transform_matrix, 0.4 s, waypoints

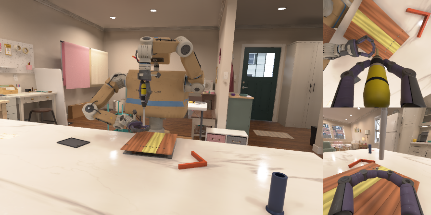R 388 45 98, 67 75 -2, 75 -67 -1, 0, tips 0 -7 129, 0 5 130. L 398 44 260, 0 1 -100, 71 70 0, 25, tips 0 21 146, 0 -21 146. Base. Camera 1319 361 378, -96 -24 -16, -24 97 4
right matrix: 0.020 0.745 0.666 0.388 0.010 -0.666 0.745 0.045 1.000 -0.009 -0.021 0.098; gripper: 0.000; thumb: 0.000 -0.007 0.129; index: 0.000 0.005 0.130
left matrix: -0.705 0.710 -0.004 0.398 0.709 0.705 0.006 0.044 0.007 0.001 -1.000 0.260; gripper: 0.025; thumb: 0.000 0.021 0.146; index: 0.000 -0.021 0.146
base: 0.000 0.000 0.000

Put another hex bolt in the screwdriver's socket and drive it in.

right matrix: 0.019 0.709 0.705 0.393 0.010 -0.705 0.709 0.053 1.000 -0.007 -0.021 0.104; thumb: 0.000 -0.005 0.128; index: 0.000 0.002 0.127
left matrix: -0.705 0.710 -0.004 0.398 0.709 0.705 0.006 0.043 0.007 0.002 -1.000 0.260; gripper: 0.010; thumb: 0.000 -0.001 0.137; index: 0.000 0.012 0.129
